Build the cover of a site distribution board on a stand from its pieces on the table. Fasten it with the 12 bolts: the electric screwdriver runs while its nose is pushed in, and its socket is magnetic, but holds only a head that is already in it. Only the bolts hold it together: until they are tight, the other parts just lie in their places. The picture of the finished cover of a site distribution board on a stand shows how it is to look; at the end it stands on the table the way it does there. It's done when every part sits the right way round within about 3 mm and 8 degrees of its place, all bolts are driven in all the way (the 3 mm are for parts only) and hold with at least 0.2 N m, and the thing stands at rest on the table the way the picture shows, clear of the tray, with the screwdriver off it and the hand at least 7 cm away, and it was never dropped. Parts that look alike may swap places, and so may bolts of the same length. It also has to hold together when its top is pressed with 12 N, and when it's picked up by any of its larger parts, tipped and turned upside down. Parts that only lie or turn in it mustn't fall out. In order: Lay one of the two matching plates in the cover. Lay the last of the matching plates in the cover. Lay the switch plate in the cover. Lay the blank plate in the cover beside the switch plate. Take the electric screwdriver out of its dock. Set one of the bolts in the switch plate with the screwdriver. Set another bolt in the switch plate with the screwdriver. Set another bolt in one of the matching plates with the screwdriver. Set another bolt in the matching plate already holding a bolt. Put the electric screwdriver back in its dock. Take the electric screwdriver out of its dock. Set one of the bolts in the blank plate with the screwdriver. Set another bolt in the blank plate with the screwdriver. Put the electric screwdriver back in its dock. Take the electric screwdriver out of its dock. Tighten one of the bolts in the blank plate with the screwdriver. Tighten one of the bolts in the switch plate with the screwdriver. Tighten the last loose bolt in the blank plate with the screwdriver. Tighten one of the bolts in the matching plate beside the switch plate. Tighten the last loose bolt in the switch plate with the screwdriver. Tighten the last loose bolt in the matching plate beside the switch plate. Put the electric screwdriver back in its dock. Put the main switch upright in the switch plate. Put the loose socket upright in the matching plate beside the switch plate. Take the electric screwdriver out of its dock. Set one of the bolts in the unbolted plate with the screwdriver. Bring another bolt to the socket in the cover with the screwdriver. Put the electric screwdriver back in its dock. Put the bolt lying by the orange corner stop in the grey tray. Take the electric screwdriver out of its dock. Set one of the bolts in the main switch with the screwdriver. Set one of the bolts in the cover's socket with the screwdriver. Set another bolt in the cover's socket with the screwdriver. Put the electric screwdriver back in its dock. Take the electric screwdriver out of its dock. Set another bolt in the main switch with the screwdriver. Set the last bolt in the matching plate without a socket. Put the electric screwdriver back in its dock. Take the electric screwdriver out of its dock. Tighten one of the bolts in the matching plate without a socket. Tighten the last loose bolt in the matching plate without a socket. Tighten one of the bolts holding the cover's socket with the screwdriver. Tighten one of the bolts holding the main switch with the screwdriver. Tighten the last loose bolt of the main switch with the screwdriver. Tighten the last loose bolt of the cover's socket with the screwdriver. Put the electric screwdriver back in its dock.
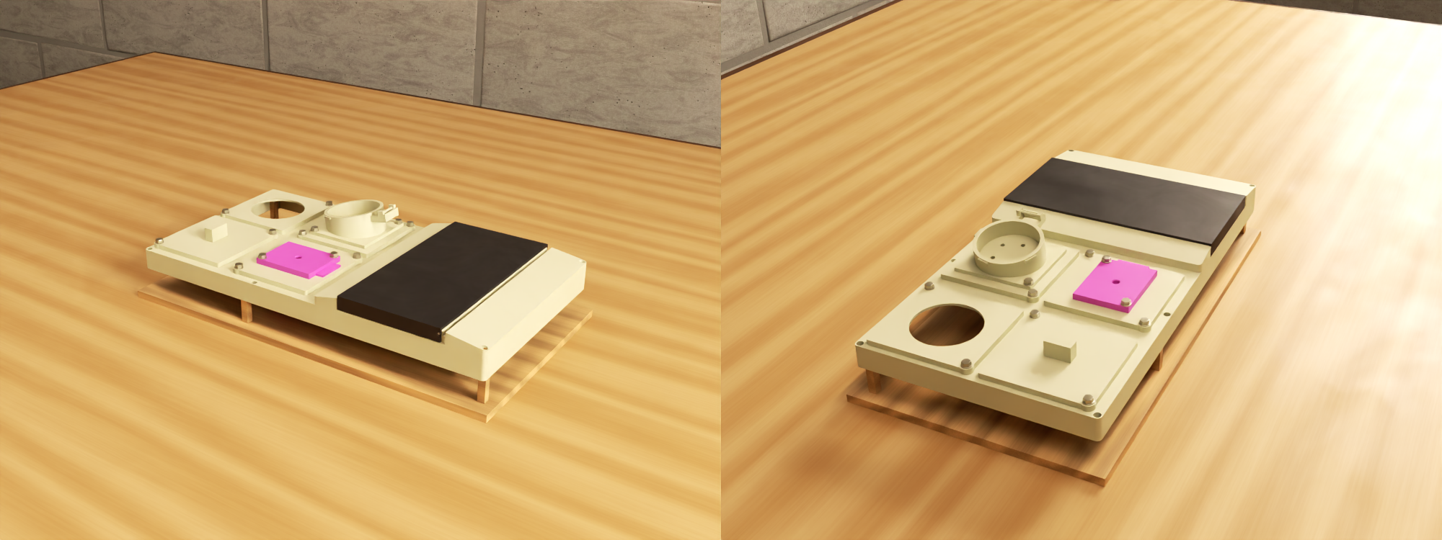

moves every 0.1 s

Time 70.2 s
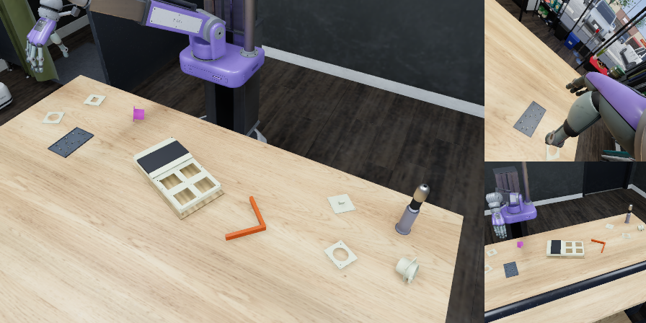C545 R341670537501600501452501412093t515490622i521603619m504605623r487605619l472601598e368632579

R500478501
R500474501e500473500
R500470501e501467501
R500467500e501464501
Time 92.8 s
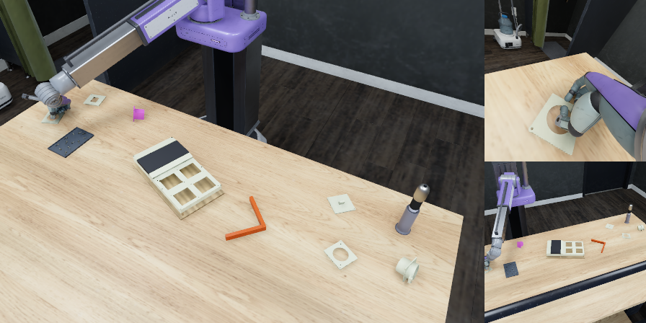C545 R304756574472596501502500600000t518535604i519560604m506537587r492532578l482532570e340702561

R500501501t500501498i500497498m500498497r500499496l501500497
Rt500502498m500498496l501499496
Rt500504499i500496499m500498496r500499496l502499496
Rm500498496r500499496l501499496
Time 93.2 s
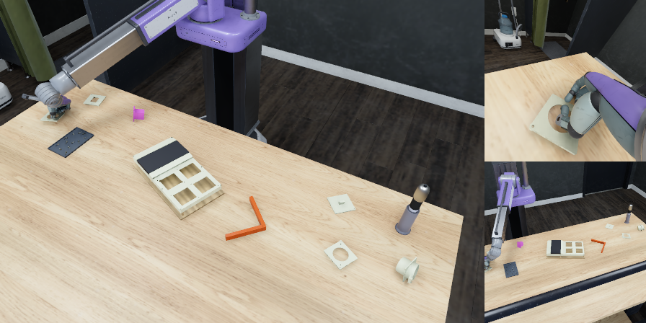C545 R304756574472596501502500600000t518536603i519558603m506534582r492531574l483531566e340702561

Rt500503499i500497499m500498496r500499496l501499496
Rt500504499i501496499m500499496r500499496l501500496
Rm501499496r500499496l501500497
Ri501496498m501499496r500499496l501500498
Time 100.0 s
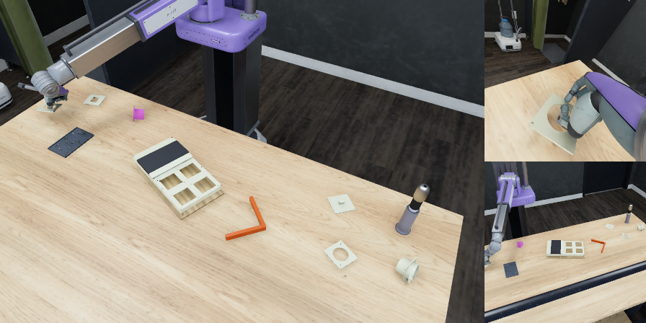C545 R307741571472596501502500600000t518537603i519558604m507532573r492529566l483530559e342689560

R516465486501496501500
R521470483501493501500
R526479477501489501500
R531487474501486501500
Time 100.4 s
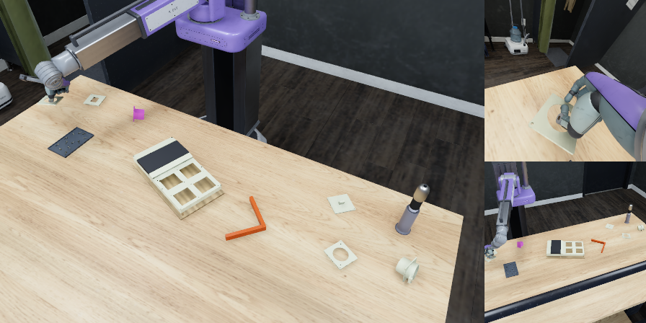C545 R315729564471596499492499600000t518537603i519558604m507532573r492529566l483530559e353679555

R534493472501483502500
R536497471501482502500
R537500470501481502500
R538501468501481502500
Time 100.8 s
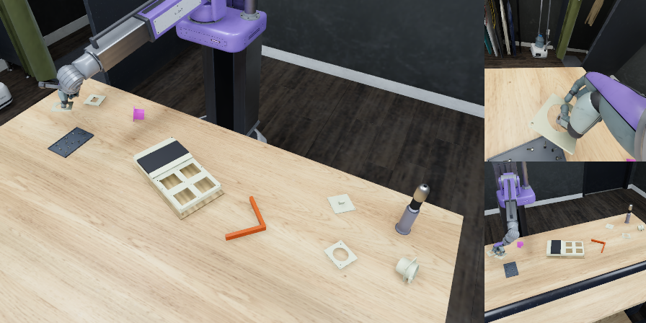C545 R330727551469595493466496594000t518537603i519558604m507532573r492529566l483530559e374678549

R538501469501481501500
R538501470500481501500
R537499471500482502500
R538498470501482502500
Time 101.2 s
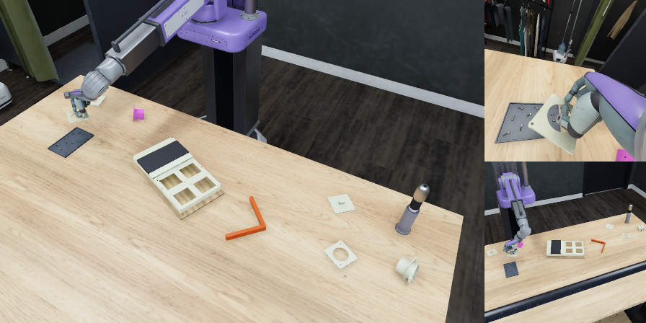C545 R346728537469594486442493581000t518537603i519558604m507532573r492529566l483530559e393679545

R538498469501481501500
R537499469501481501500
R536499469500481502500
R536499469500481502500
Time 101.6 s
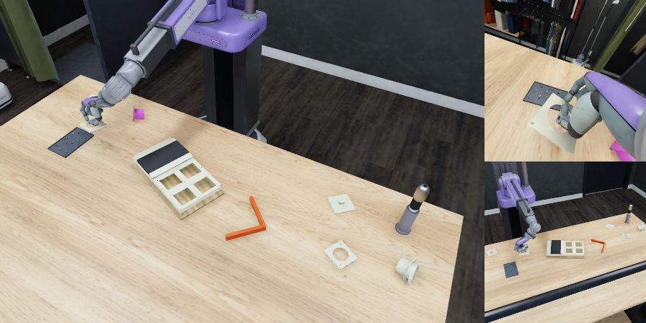C545 R362727523472594479422490562000t518537603i519558604m507532573r492529566l483530559e410680542

R536498469501481501500
R536498469501481501500
R537499469500481501500
R537499468500481502500
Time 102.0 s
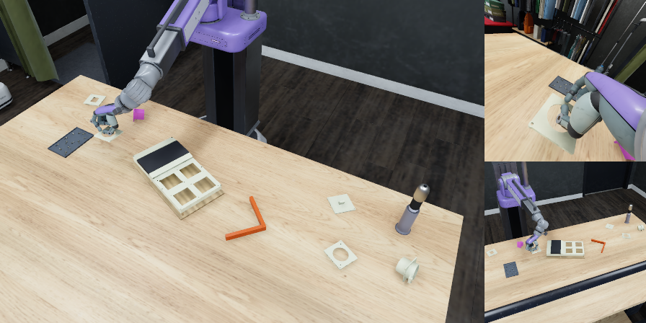C545 R378727509476593474408487538000t518537603i519558604m507532573r492529566l483530559e424680539

R537499468501481502500
R537499468501481501500
R537499469501481501500
R536500469500481501500
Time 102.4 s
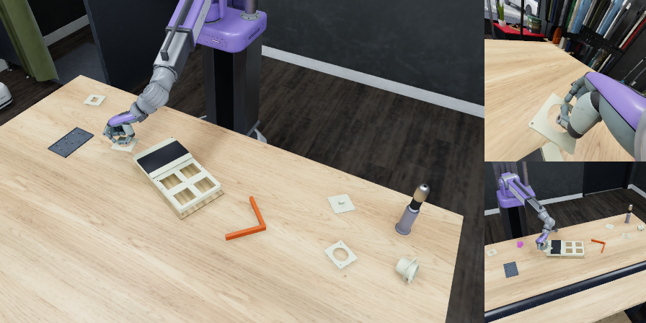C545 R394727494481594470402484511000t518537604i519558604m507532573r492529566l483530559e436681535

R536500469500481501500
R536499469500481501500
R536499468501481502500
R536499467501481502500
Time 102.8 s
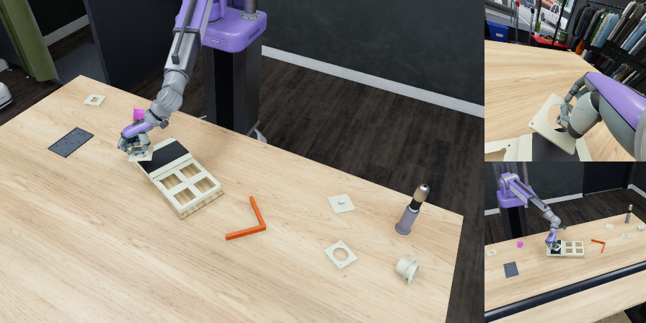C545 R410727480488594467403481484000t518537604i519558604m507532573r492529566l483530559e446682530

R536499467500481501500
R535498468500481501500
R534497469501481501500
R534499470501481501500
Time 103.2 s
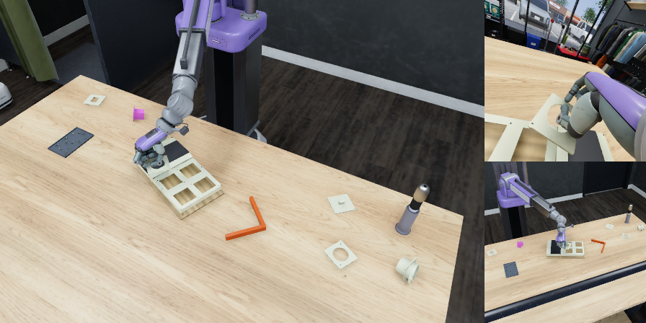C545 R426727466495594467412480457000t518537604i519558604m507532573r492529566l483530559e453682523

R532503472500482501500
R530508473500485501500
R528515476500488500500
R524521479500491500500
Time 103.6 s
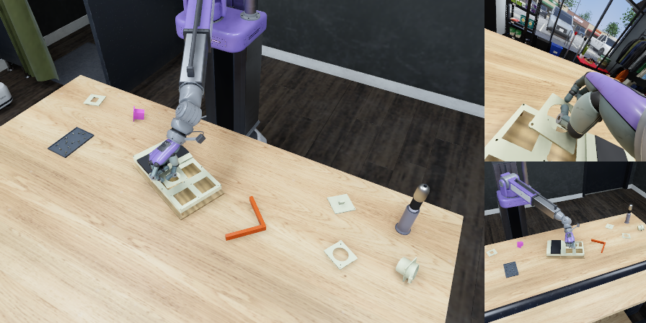C545 R440731454500594467424479438000t518537604i519558604m507532573r492529566l483530559e459686515

R519523484500495500500
R513523489
R508518494499499499500
R504511496
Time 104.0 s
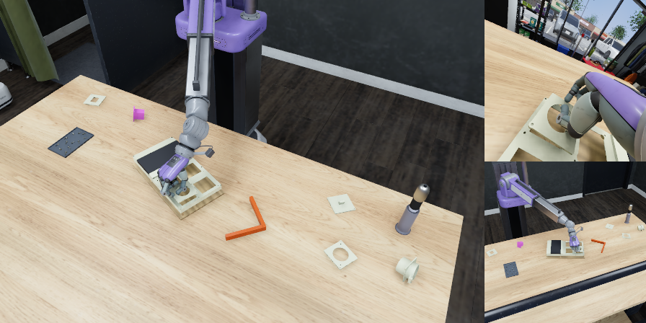C545 R447741448502594467427479435000t518537604i519558604m507532573r492529566l483530559e463694510

R502505499
hold
hold
hold
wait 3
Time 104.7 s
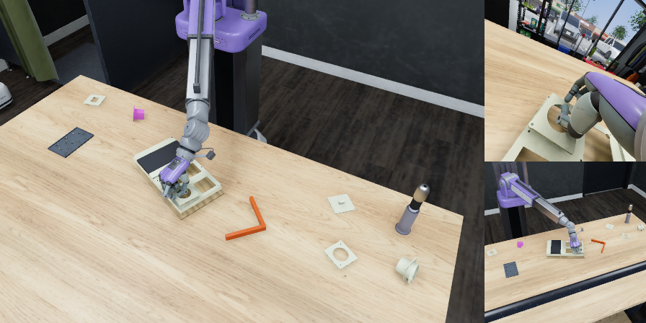C545 R447743448502594467428479434000t518537604i519558604m507532573r492529566l483530559e463696510

Rt499502499
hold
hold
hold
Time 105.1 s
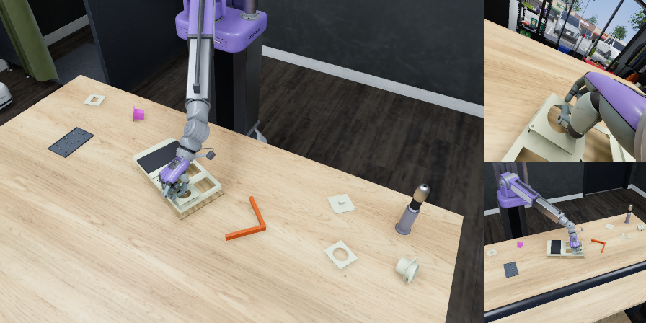C545 R447743448502594467428479434000t518537604i519558604m507532573r492529566l483530559e463696510

Rt500502499
hold
hold
hold
hold
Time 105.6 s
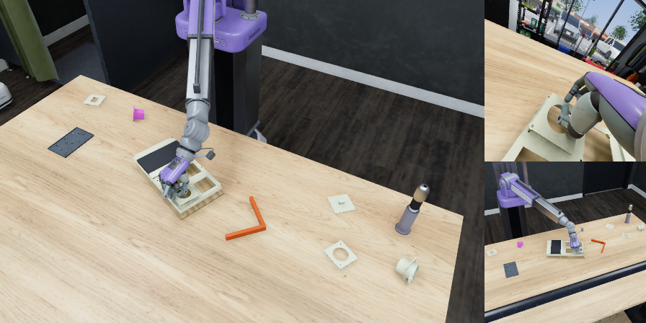C545 R447743448502594467428479434000t518537604i519558604m507532573r492529566l483530559e463696510

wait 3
R499499501
R498500500501500501500
R497501499502500501500
R496501499502501501500
R495501499502501502500
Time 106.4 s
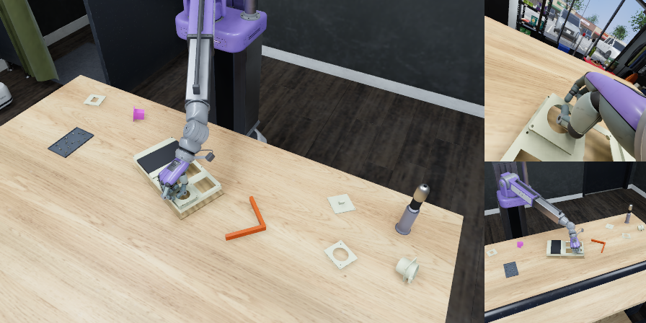C545 R446744447501595469427479434000t518537604i519558604m507532573r492529566l483530559e463696508

R496501499502500502500
R497501499502500501500
hold
hold
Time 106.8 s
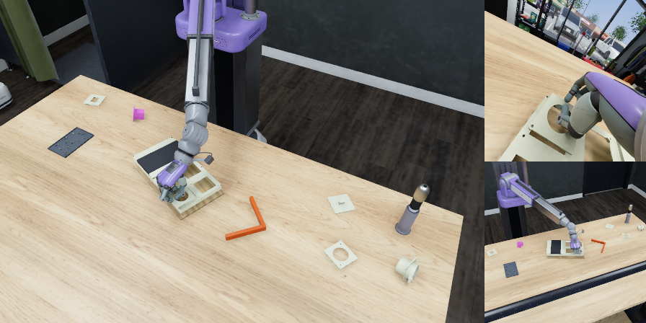C545 R445744447499596472428480434000t518537604i519558604m507532573r492529566l483530559e463696507

hold
hold
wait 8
R500499500500500498500
R501500498501499495500
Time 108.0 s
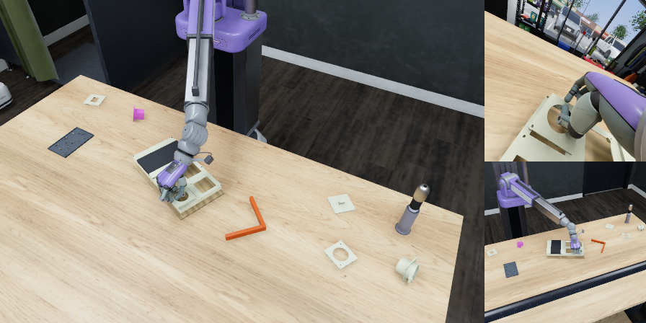C545 R445745446501596472427481434000t518537604i519558604m507532573r492529566l483530559e462696506

R501500498502498496500
R500500500501499498500
R500500502
R500500502
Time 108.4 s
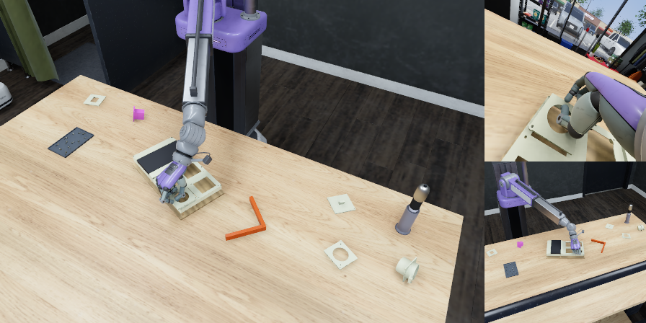C545 R445745446504596473428484433000t518537604i519558604m507532573r492529566l483530559e461696505

R500501501
R500499501
hold
hold
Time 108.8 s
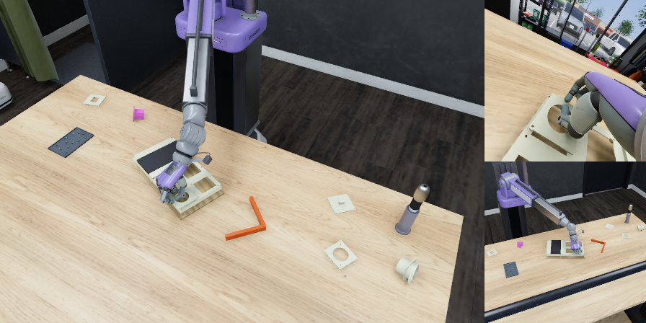C545 R446745446504596473428484433000t518537604i519558604m507532573r492529566l483530559e461696505

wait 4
Rt500501500i500498499r500500499
Rt500499500i500501500r500500499l500500499
Rr499500500l499500500
Rt500499500i500501500r499500500l500500501
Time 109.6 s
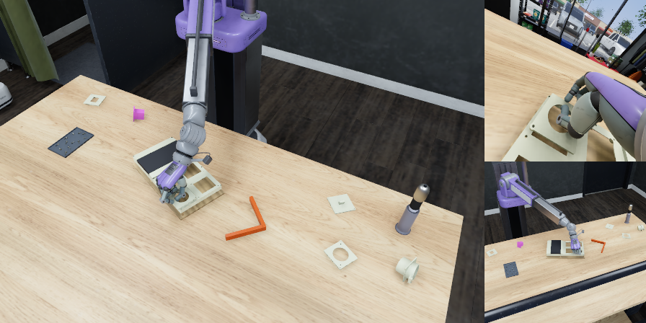C545 R446745446504596473428484433000t518536603i519559604m507532573r492529566l482530558e461696505

Rt500498500i500501500r500501500l501500501
Rt500498500i500502500r501500500l501500500
Rt500496502i499503501
Rt500496501
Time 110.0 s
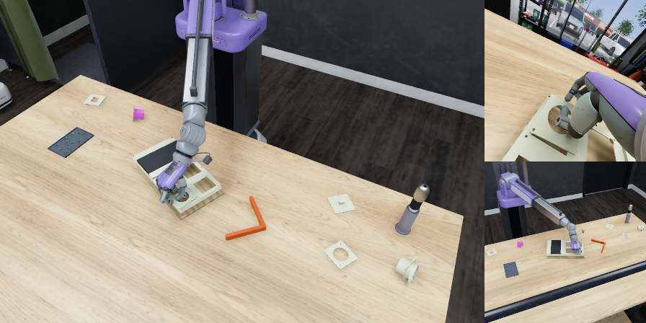C545 R446745446504596473428484433000t518534604i519561604m507532573r492529566l482530558e461696505

hold
Rt500498500i500501500
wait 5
R500497501t500500499
R500495501
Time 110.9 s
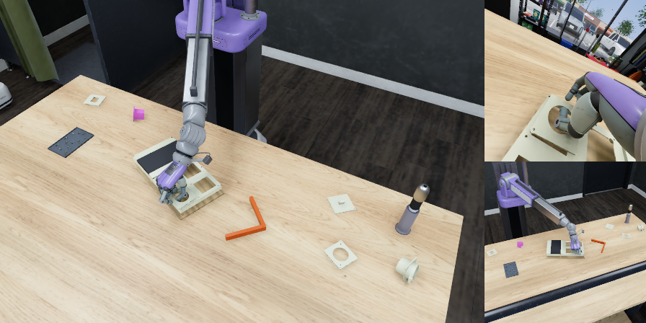C545 R446745446504596473428484433002t518531604i518563604m507532573r492529566l482530558e461696506

R500491502501499500500t500501500m500501505r499500503l500500504
R501487504503498501500m499502509r499501507l501499505
R503483506506497502500m499502509l500501508
R505481509510494502500m500502505r500502506
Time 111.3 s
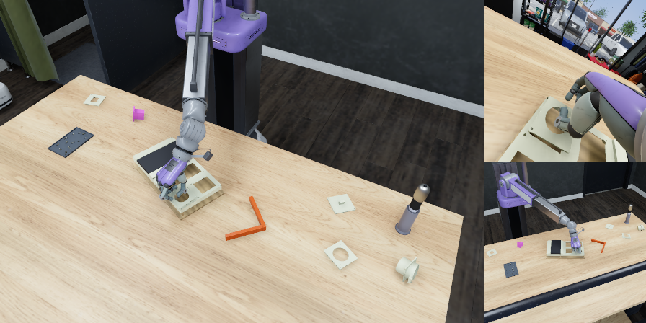C545 R446741447504597478430487430001t518532604i518563605m506534581r492530572l483530564e461691505

R506481511512493502500m500501503r500501503l500501504
R506482511513492503500m500501503r500501503
R505485510512493503500m500501503r500501503l500501502
R503488508509495502500m500501503l500501502
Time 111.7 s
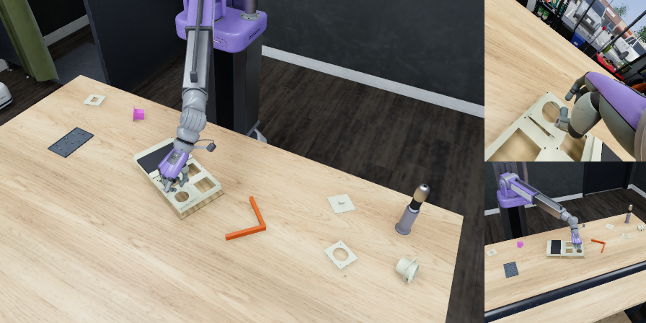C545 R449734452501600496438497422002t518532604i518563605m507535584r492531577l482531568e462681504

R502493505505497501500m500501502l500501503
R501497503502499500500
Rl500501502
R499498501
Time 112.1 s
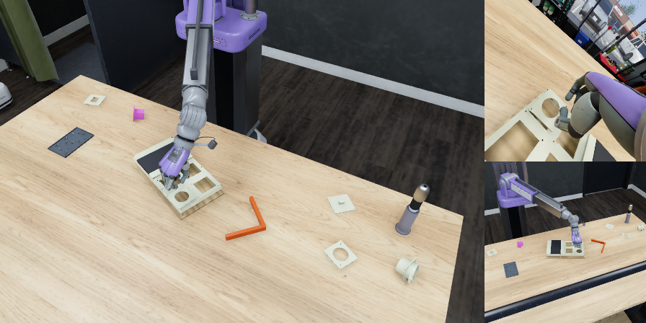C545 R450733453501600501440501420002t518532604i518563605m507536586r492532579l482532571e463679503

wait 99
Ri500500501
Rt500504496i499500507
Rt501507492i499492513
Rt502511483i499488512
